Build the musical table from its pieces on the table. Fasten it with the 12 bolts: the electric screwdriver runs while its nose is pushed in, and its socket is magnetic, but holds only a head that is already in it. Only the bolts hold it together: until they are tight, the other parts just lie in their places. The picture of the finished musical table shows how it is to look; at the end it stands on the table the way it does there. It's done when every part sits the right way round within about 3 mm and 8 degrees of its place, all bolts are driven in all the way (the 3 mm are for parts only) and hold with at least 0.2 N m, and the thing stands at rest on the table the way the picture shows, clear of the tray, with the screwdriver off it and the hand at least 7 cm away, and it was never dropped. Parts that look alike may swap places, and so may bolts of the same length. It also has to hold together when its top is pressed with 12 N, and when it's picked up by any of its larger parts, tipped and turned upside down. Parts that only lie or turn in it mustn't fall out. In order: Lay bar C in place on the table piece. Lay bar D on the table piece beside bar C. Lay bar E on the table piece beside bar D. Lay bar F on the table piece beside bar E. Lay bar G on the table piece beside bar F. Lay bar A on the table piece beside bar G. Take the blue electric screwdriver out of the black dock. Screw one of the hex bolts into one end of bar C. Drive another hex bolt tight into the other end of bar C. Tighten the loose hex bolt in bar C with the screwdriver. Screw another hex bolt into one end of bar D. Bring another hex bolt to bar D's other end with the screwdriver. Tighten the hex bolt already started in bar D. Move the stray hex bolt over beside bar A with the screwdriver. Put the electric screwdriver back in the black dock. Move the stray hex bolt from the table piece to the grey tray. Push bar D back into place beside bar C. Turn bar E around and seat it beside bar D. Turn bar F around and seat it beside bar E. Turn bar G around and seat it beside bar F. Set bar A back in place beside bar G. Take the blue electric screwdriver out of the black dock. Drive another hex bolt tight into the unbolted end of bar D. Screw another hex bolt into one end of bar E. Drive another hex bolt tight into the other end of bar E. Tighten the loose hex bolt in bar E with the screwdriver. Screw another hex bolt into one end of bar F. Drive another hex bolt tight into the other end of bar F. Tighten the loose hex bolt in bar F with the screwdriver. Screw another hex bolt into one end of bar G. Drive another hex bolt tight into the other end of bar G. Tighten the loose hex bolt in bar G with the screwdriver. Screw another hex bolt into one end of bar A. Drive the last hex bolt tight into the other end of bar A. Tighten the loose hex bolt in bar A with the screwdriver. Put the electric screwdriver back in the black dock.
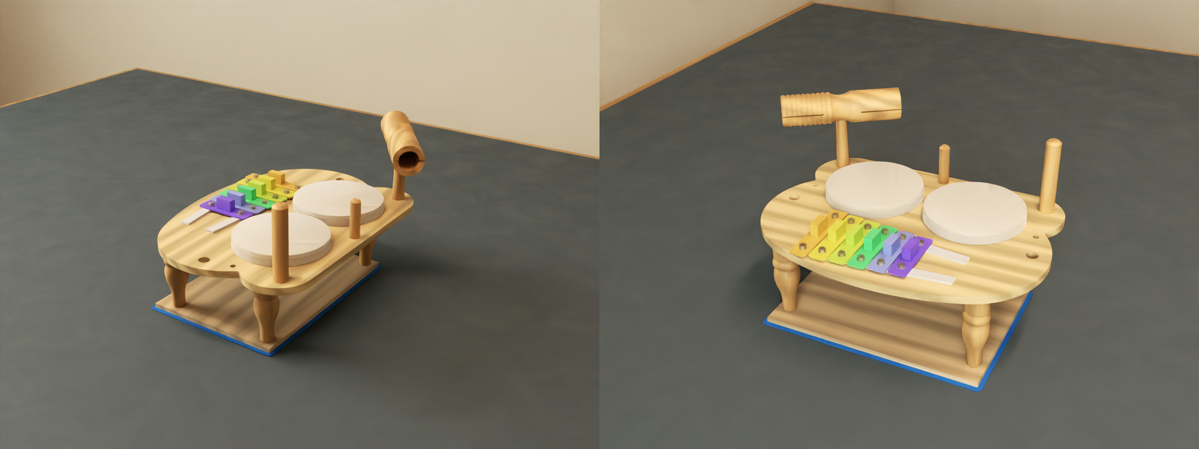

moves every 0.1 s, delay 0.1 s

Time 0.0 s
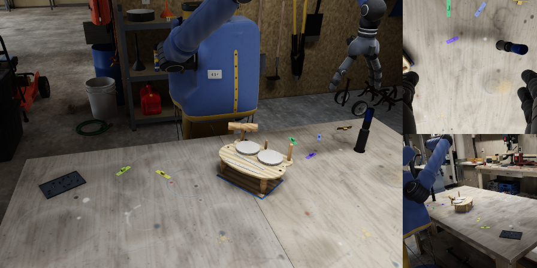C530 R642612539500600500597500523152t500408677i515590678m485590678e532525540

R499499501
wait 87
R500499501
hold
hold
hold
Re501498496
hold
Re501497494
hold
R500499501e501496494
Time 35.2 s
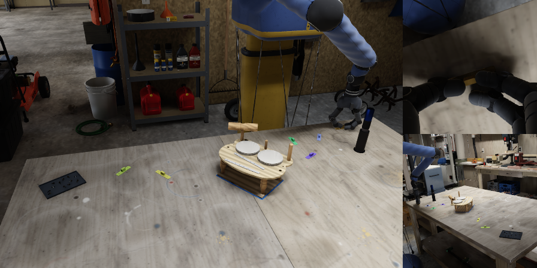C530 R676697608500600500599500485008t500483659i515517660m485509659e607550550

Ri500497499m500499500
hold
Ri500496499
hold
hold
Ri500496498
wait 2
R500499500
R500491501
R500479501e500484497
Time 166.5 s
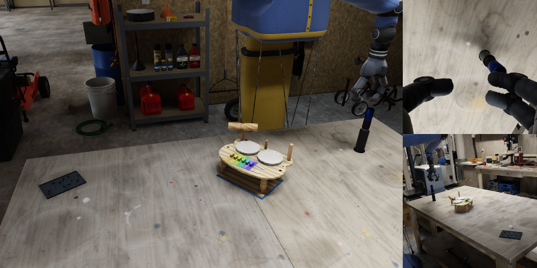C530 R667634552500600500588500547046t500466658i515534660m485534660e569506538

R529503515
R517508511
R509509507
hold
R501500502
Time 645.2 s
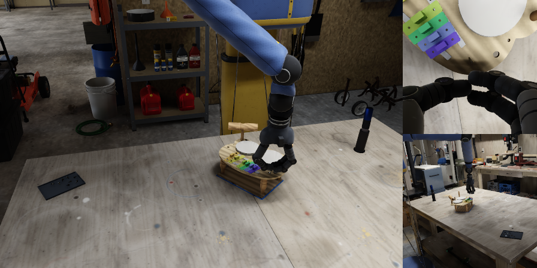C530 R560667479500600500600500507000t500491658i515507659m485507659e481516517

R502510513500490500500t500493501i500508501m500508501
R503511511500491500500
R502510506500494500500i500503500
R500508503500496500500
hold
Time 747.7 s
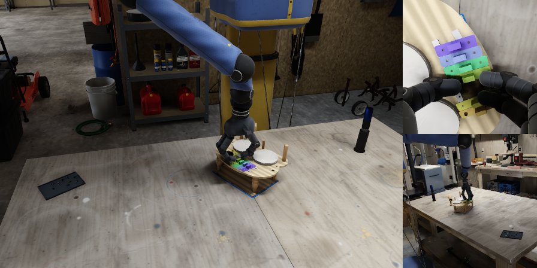C530 R533672504500600500403500476023t500477659i515522660m485522660e447528536

hold
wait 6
R501498502
hold
R501499501
R502500502
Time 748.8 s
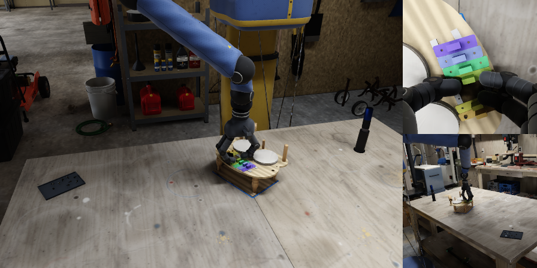C530 R533673504500600500403500476023t500477659i515522660m485522660e447529536

R503501503t500506500i500495500m500495500
hold
Ri500495500m500495500
Rt500503500i500495500m500495500
Rt500503500i500495500m500495500
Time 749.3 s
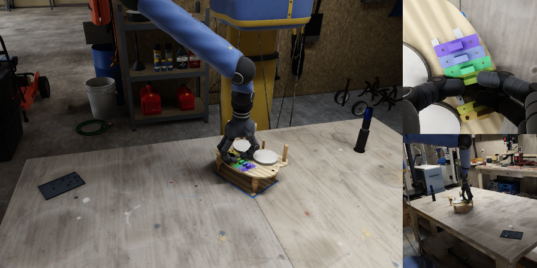C530 R533674505500600500403500476013t500482659i515518660m485518660e447529536

Rt500503500i500495500m500495500
Rt500499500i500499500m500495500
Ri500500499m500495500
Rt500499499m500495500
Rt500503498i500496498m500500499
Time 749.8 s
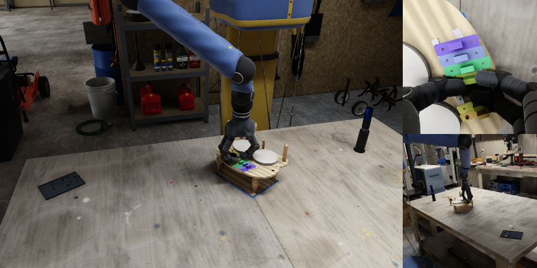C530 R533674505500600500403500476009t500482659i515516661m485510660e447529536

Rt500504498m500500498
Ri500496499m500501499
Ri500496499
hold
hold
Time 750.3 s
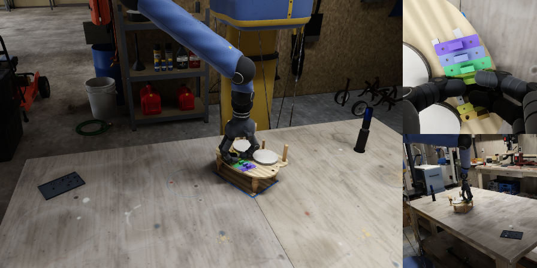C530 R533674505500600500403500476007t500483658i515515660m485509659e447529536

R500500501
hold
Rt500503499
hold
hold
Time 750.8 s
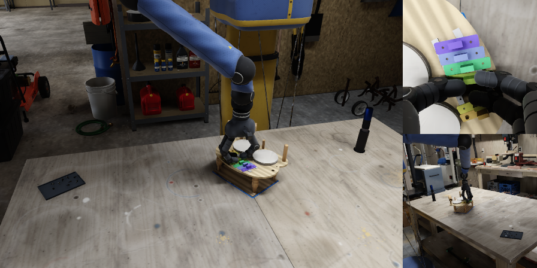C530 R533674505500600500403500476006t500483658i515515660m485509659e447529536

hold
hold
R500498501
R500497501
R500495501
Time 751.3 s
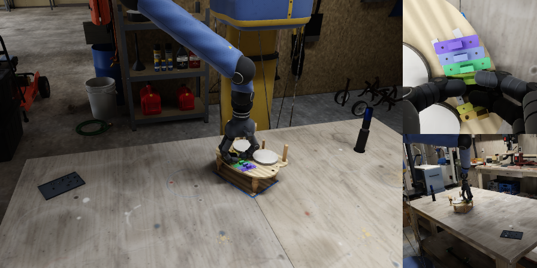C530 R533674505500600500403500476006t500483658i515515661m485509659e447529536

R501492501
R502489501i500496498
R502491502
R501495502
hold
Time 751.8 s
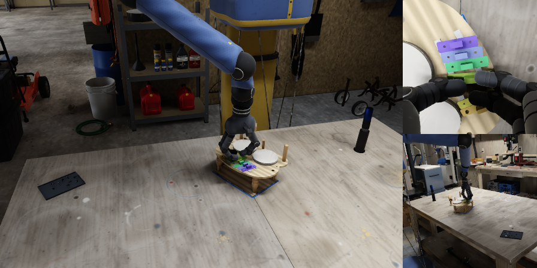C530 R533670505500600500403500476006t500484658i515515661m485509659e446527536

hold
hold
hold
hold
R501494501500502500500
R501489502500505500500
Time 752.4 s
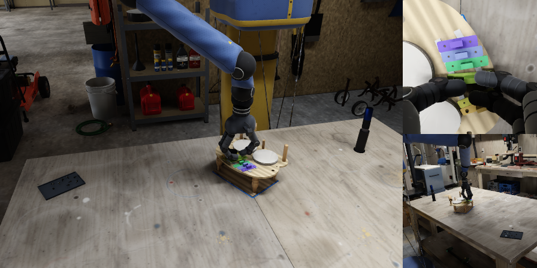C530 R533670505500600500403500477006t500484658i515515661m485509659e446527536

R501490502500511500500
R501495502500518500500
R500498502500523500500
R500498501500526500500e497503503
R501497501500526500500
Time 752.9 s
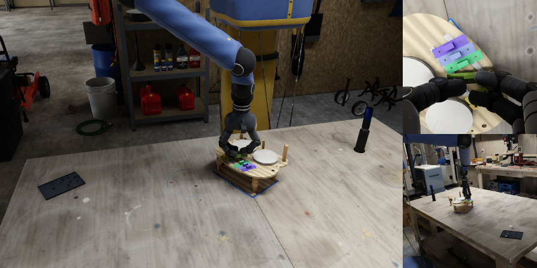C530 R533667505500600500400500508006t500484658i515515661m485509659e445528538

R501497501500526500500
R500498502499527500500
R500497502499526500500
R500498502500526500500
R501498501500526500500
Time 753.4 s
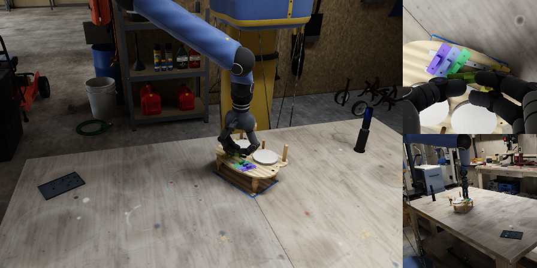C530 R533666505500600500417500555006t500484658i515515661m485509659e443530539

R500499501500527500500e499503501
R500499502500526500500i500495498
R501498502500526500500
R501498502500527501500
R501498501500526501500
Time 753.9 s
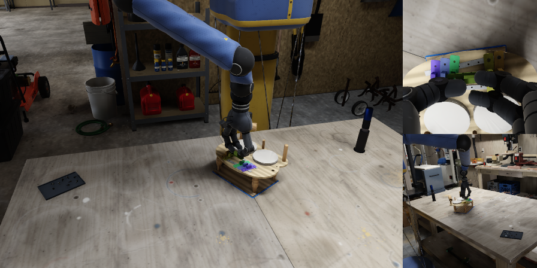C530 R533666505500600500459500591006t500484658i515515661m485509659e442533541

R501498501500526500500
R501498501500527500500
R500499502500526500500
R501498502500526500500e499503503
R500498502500527500500
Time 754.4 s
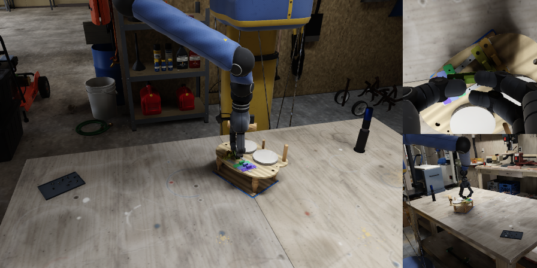C530 R532666506500600500509500600006t500484658i515515661m485509659e441535542

R500499501500526500500
R500499501500526500500
R501498501499526500500
R500498502499526501500
R500498502500526501500e499502501
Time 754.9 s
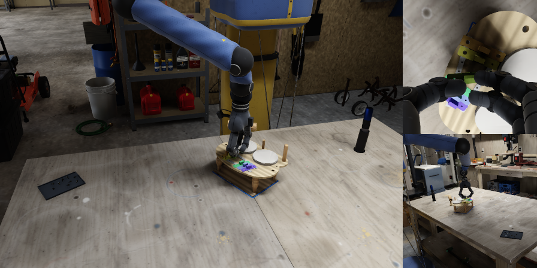C530 R532666506500600500552500585006t500484658i515515661m485509659e441538544

R501499502500526500500
R501499502500527500500
R500498502500526500500
R500497501500523500500
R500499503500520500500
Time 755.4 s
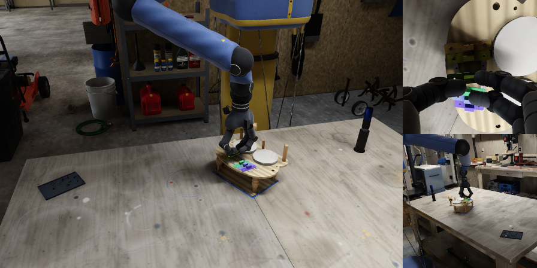C530 R532666506500600500589500546006t500484658i515515661m485509659e440540545

R499502504500514500500
R496504504500507500500
R497503503
hold
hold
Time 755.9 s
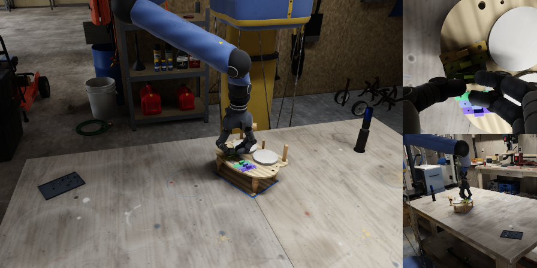C530 R531668507500600500594500534006t500484658i515515661m485509659e439542546

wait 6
Ri500495497
hold
hold
hold
Rt500503499
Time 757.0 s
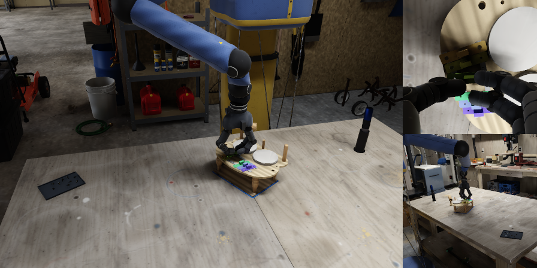C530 R531668507500600500594500534006t500484658i515515661m485509659e439542546

R501500501500496500500
R501502501500491500500e501498498
R501503501500489500500
R501503501499489500500
R501503501499490500500
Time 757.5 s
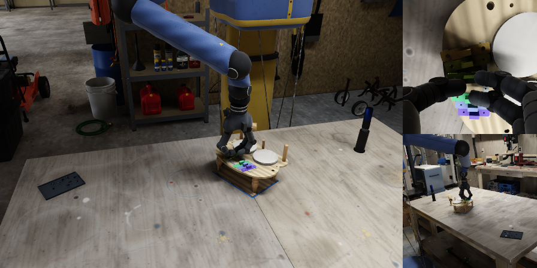C530 R531670507500600500589500546006t500484659i515515661m485509659e439541546

R502503501500492500500
R503503501500495500500
R502503501
hold
R501500502
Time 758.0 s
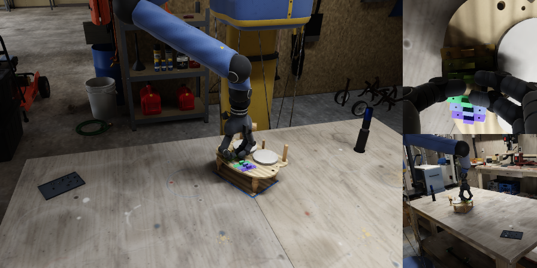C530 R531672507500600500584500554006t500484659i515515661m485509659e440542545

R501500502
hold
R501500501
hold
R501500501m500499500
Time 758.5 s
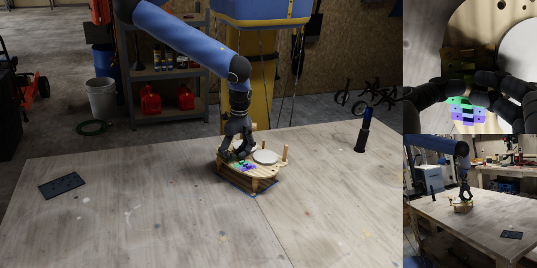C530 R532673507500600500584500554006t500484659i515515660m485509659e440543545

R500498501i500496498
Ri500496499
R501498501
hold
hold
